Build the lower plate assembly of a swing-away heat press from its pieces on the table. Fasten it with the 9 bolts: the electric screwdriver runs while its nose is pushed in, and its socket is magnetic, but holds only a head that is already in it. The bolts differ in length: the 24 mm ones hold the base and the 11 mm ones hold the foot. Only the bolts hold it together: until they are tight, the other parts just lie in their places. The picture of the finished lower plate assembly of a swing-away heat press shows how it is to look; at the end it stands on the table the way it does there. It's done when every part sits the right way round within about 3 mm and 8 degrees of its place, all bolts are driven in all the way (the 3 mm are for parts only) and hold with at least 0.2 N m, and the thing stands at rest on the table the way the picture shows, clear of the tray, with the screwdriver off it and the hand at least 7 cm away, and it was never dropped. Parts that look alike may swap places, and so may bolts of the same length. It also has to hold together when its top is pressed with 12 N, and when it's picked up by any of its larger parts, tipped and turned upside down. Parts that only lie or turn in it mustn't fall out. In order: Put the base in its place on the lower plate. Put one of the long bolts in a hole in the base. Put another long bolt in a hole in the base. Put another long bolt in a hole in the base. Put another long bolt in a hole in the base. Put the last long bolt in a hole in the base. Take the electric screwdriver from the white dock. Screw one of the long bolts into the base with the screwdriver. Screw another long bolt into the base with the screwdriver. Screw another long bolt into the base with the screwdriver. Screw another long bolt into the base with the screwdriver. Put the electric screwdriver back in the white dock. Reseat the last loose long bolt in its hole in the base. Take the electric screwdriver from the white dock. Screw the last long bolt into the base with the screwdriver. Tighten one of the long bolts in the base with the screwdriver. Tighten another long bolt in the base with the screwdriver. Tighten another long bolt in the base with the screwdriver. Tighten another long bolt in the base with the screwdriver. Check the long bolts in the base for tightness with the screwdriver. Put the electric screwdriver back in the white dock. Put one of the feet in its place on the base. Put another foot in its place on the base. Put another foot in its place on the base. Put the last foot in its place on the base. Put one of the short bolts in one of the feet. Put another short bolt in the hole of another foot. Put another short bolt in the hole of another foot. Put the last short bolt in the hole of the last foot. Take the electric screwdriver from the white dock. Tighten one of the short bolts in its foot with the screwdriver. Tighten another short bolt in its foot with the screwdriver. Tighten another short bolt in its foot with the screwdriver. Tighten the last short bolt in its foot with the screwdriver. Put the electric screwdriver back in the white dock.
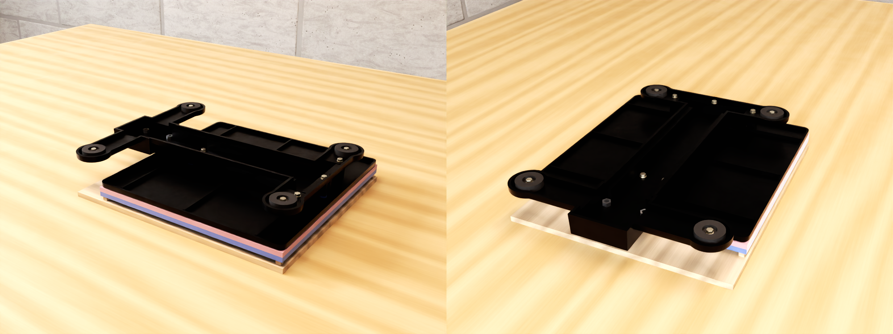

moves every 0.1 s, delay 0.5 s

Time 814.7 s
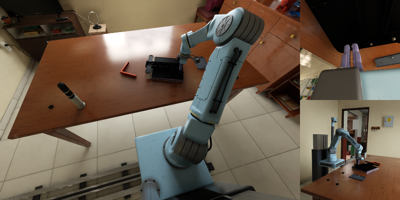C558 R554641405499600497515503599006e565544339

hold
hold
hold
hold
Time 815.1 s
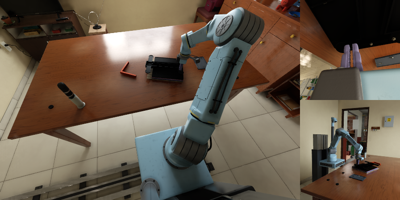C558 R554641405499600497515503599006e565544339

R500500500500499499500
hold
R500500500500500500500
hold
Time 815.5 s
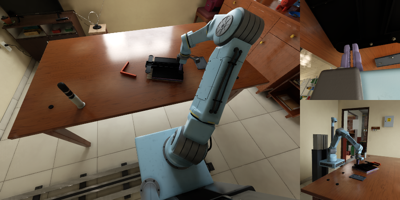C558 R554641405499600497515503599006e565544339

hold
R500500500500500500514
hold
R500500500500500500505
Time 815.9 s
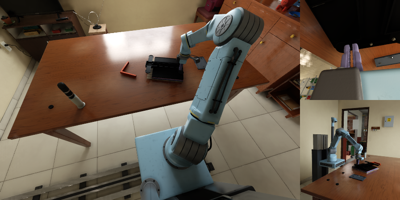C558 R554641405499600497514503599006e565544339

hold
hold
hold
hold
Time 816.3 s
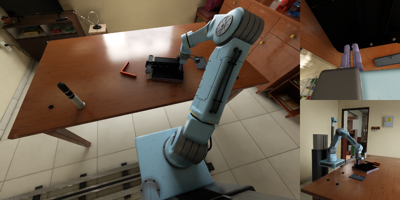C558 R554641405499600497514503599019e565544339

hold
hold
hold
hold
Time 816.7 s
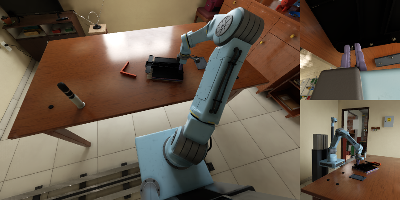C558 R554641405499600497514503599011e565544339

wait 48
R500500500500500499500
R500500500500500495500
R500500499500500491500
R501501499499500487500
R502501500499499484500
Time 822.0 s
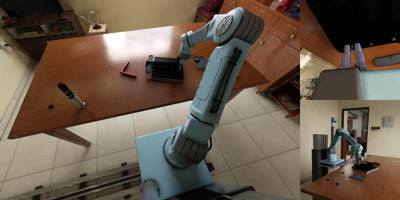C558 R554641405500600497514503599011e565544339

R501500500499499483500
R501499500499500484500
R501500500499500487500
R501501500500500491500
